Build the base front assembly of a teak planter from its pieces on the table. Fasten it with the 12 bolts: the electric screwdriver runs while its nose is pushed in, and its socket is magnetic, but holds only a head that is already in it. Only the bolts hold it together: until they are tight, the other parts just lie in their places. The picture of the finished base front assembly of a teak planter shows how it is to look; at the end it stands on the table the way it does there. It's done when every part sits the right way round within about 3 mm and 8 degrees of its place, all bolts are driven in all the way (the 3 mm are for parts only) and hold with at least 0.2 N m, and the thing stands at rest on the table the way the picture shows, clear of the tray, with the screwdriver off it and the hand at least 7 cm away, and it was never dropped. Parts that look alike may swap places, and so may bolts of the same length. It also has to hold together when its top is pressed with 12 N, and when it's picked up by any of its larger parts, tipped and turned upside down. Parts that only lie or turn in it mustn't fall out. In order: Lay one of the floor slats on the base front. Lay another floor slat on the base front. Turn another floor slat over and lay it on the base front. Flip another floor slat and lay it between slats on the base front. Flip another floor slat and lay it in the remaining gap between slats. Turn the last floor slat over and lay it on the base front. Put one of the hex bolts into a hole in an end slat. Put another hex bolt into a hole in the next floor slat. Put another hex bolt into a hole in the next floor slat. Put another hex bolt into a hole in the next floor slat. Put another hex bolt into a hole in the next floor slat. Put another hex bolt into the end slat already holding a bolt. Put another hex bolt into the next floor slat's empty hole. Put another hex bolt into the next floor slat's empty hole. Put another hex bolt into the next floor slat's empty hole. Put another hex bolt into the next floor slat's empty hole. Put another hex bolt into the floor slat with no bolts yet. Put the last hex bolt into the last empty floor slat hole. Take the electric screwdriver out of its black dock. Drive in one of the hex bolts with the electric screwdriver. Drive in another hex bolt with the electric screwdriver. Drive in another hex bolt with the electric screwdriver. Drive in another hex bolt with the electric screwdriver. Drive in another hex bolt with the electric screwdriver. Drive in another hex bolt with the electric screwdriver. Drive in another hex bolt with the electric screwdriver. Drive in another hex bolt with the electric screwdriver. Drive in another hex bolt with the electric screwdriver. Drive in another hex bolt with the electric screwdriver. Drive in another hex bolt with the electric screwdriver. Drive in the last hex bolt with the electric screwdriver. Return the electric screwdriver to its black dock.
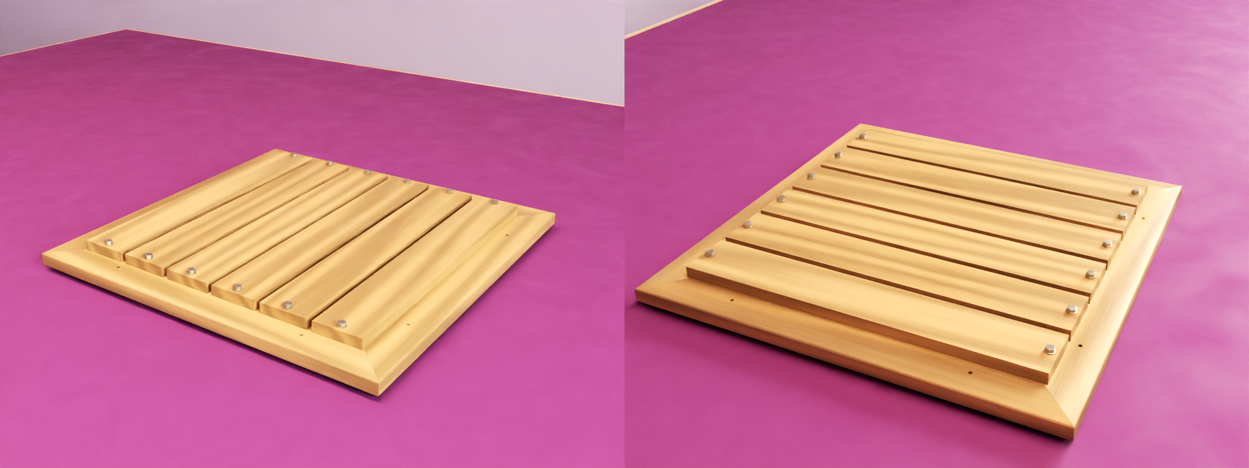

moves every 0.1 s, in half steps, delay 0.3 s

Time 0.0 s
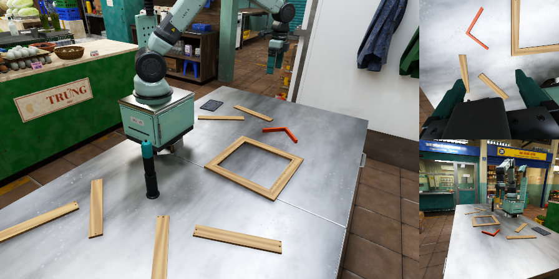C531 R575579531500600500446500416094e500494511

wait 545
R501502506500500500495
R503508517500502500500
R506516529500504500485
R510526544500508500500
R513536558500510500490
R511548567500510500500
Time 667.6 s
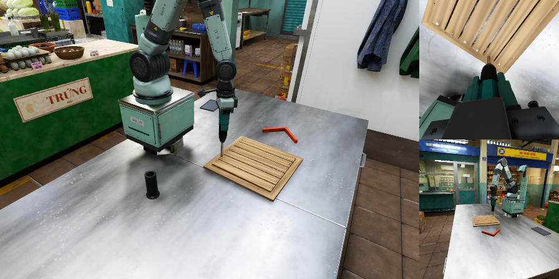C531 R517618468501600500515500401032e484485475

hold
R500506500
R508500499503500510500
R521494495507500517500
R530498489511500525500
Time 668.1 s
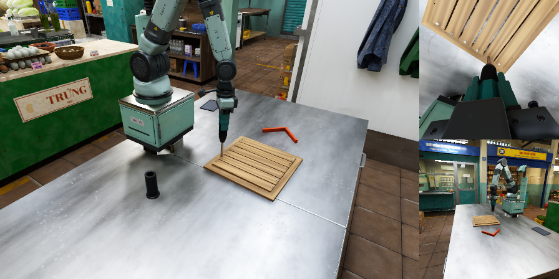C531 R517618468501600500515500401032e484485475

R539504486514500532500
R540506485512500531500
R536506487510500527500
R524502490506502516500
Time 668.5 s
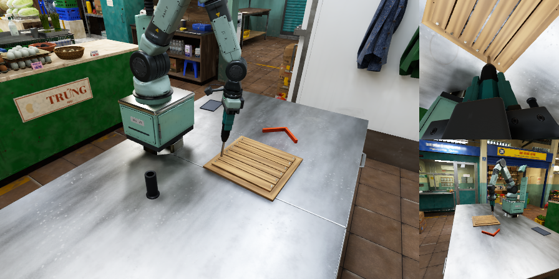C531 R520617467492600503515504401032e489488471

R511492495
R503474500500500497500
R499458504499500494500
R494454508497500493500
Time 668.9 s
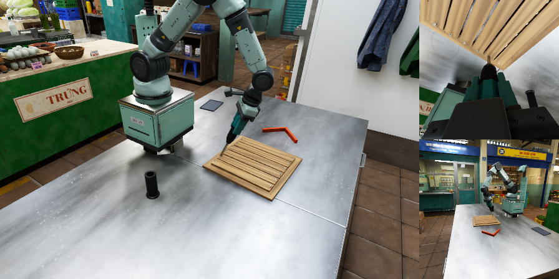C531 R528619464468594512512517402032e500498465

R492458514495500489500
R491468523494500484500
R487476532493500478500
R486480537490500476500
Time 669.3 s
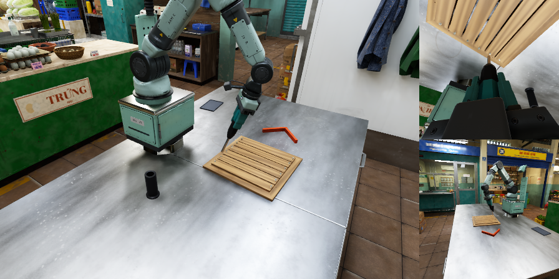C531 R528612465471595511512515402032e494493468

R487484535492500477500
R488490534492500480500
R490498527494500484500
R493506517497500490500
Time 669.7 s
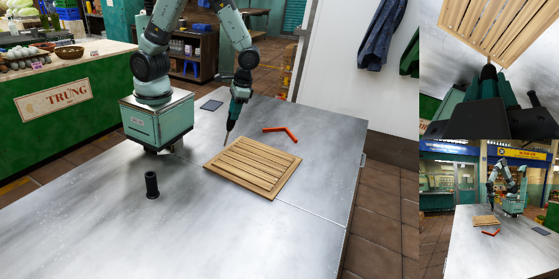C531 R525607471487599506514507401032e484485475

R496514509498500496500
R498512503
hold
R500496500501500498500
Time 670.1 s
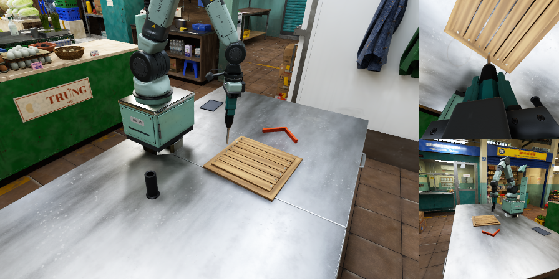C531 R523606477499600501514501401032e478481481

R500496500
hold
hold
hold
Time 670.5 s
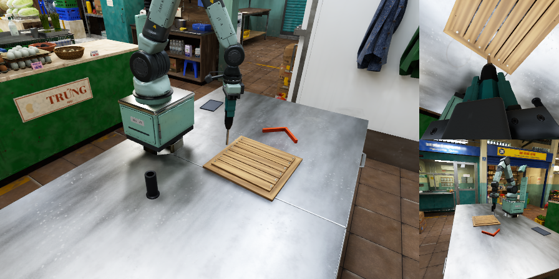C531 R523608478500600501514501401032e479481481

hold
hold
hold
hold
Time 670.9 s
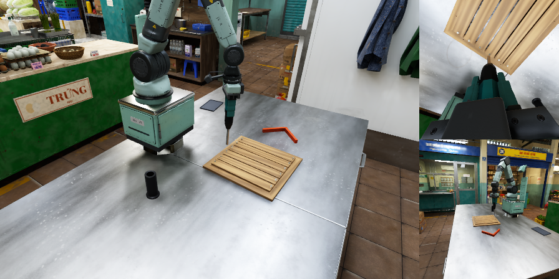C531 R523608478500600501514501401032e478481481

hold
hold
hold
hold
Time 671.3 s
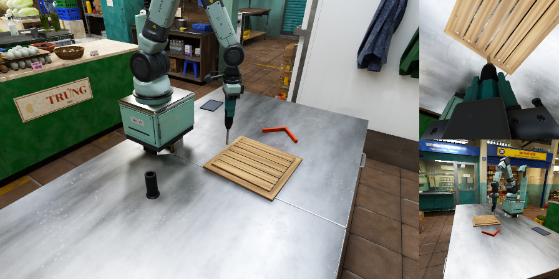C531 R523608478500600501514501401032e478481481

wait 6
R500504497
R500514497
R500522497
R500524497
R500522500
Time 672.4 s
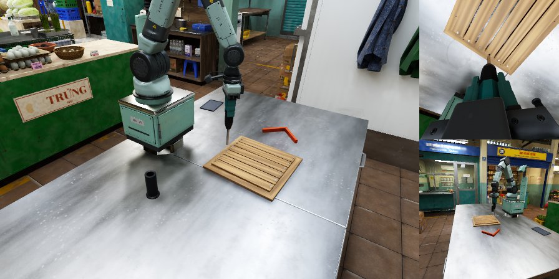C531 R523608478500600501514501401032e479481481

R499518502
R500514500
R500510500
R500510500
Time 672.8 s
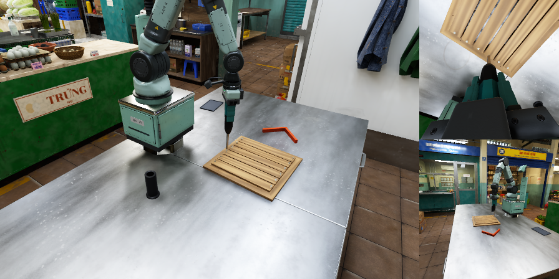C531 R523614477500600501514501401032e484484479

hold
hold
hold
R499504502500500500500
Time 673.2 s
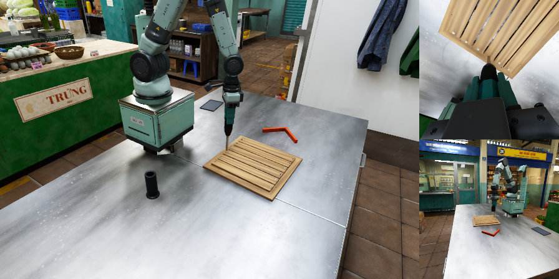C531 R523616477500600501515501401032e486485479

R498506499
hold
R497506500
R497506500
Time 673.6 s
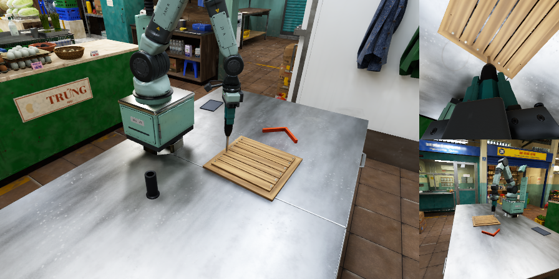C531 R523616477500600501514501401032e486485479

hold
R498506499
hold
R497508500
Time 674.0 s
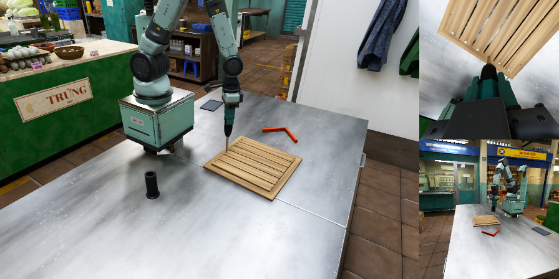C531 R523617477501600501514501401032e486485479

hold
hold
hold
hold
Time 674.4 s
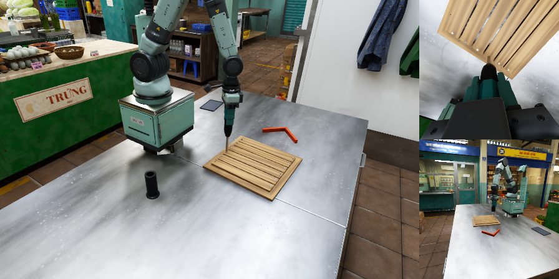C531 R523617477501600501514501401032e486485479

hold
hold
R500508500
hold
